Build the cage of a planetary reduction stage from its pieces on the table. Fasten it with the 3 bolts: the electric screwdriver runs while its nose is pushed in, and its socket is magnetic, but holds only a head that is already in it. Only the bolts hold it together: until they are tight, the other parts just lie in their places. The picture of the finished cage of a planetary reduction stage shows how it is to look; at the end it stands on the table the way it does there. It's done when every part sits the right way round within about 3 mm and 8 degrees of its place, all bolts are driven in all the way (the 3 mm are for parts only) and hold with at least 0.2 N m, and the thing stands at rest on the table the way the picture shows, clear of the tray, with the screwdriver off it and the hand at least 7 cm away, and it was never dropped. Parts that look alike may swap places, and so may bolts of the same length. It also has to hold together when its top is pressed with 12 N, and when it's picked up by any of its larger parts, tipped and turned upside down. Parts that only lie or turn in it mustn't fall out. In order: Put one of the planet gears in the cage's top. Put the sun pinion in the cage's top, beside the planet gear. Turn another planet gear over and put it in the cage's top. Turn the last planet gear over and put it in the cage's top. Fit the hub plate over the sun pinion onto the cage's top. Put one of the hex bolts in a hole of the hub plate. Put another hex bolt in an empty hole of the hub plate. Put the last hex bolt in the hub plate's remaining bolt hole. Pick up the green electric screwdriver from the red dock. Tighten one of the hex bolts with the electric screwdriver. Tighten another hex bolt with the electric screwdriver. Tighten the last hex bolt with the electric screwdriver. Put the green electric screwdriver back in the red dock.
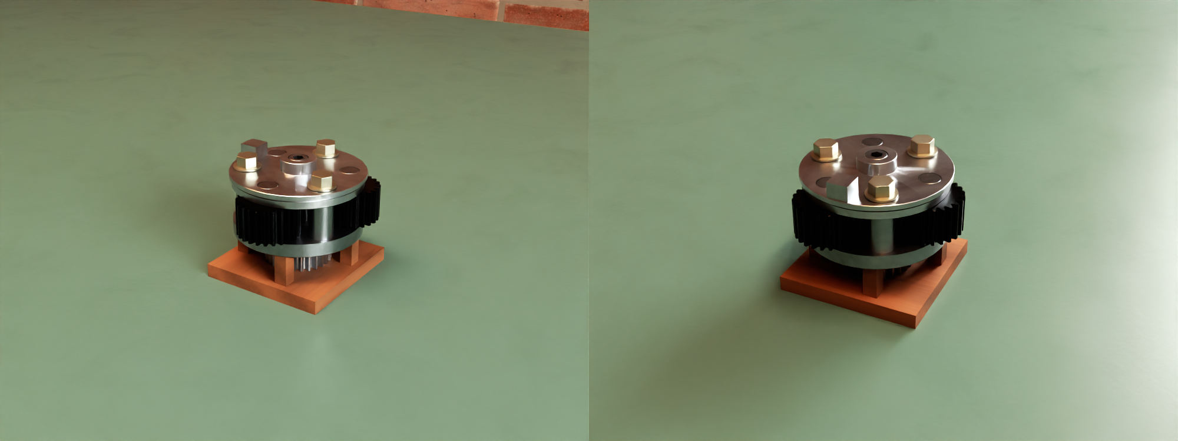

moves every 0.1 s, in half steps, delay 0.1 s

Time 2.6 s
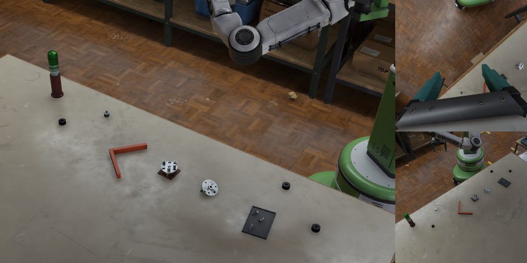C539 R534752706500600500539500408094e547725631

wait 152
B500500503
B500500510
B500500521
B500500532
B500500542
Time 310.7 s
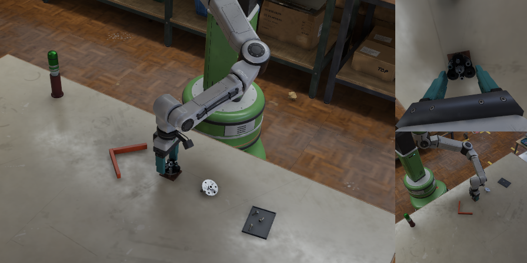C539 R491830610500600500450500414062e558750654

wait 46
R500500500500500500508
hold
hold
hold
hold
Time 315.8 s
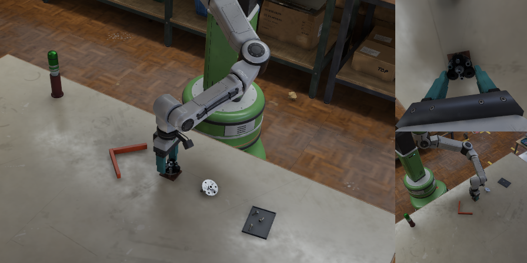C539 R491830610500600500450500414069e558750654

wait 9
R500498500
R500490500
R500482500500498500461
R499474498500492500500
R499470496500482500500
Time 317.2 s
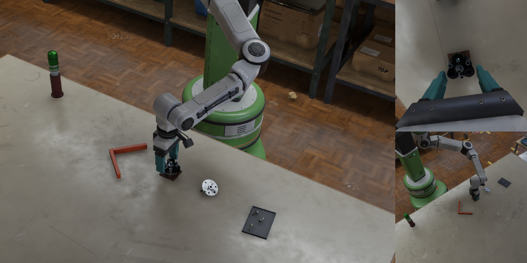C539 R491828610500600500451500413070e559749654

R496474493500466500500
R491480492500452500500e494494496
R491486490500440500500
R492488488500434500500
R490492488500432500500
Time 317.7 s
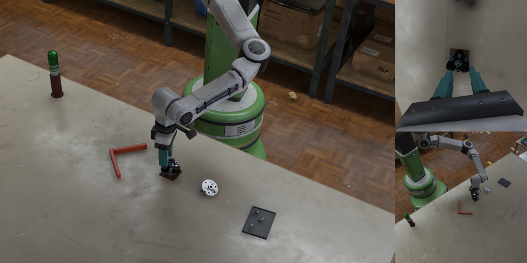C539 R490822608500600500488500401031e557749653

R490490488500432500500e490506495
R491492490500436500500
R493494490500444500500
R494496494500460500500
R497496497500474500500
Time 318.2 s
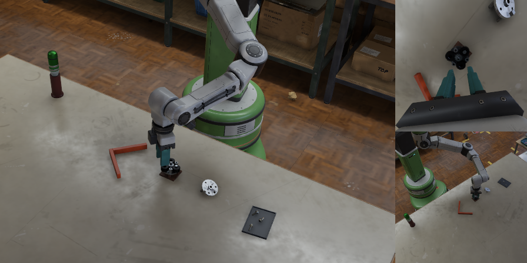C539 R487821605500600500543500409031e555751652

R499498498
R499498498500496500500
hold
hold
hold
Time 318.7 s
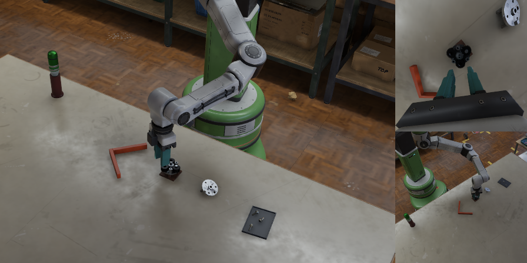C539 R487820605500600500550500413031e554751652

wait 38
R500502500
R500506500
R501512502
R500520500
R500528500
R500532500
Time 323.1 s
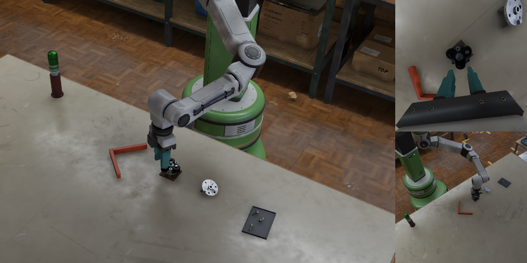C539 R487824605500600500550500413031e554753653

R501528502
R501522502497500499500e497504503
R500516500
R500510500
R500506500
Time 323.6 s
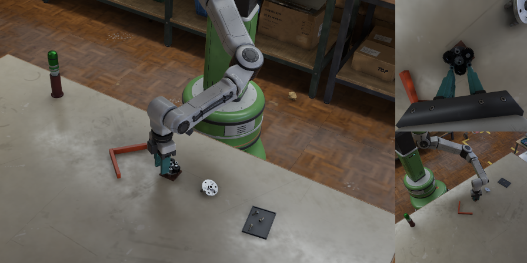C539 R487830605500600499550499413031e552755653

hold
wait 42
R500500500500502500469
hold
hold
hold
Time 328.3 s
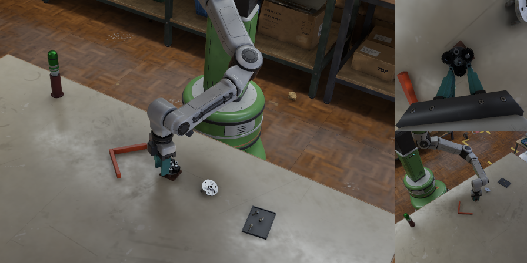C539 R487830605500600499549499413031e552755653

hold
hold
hold
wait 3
R498498501
hold
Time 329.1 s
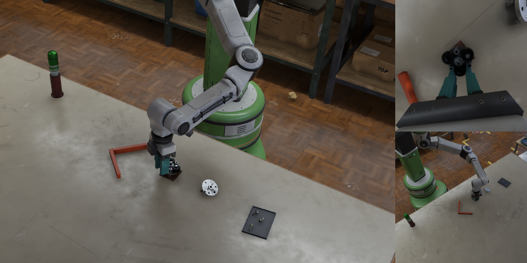C539 R487830605500600499549499413024e552755653

R496496499
R492496494
R485492492
R480486490
R473482488
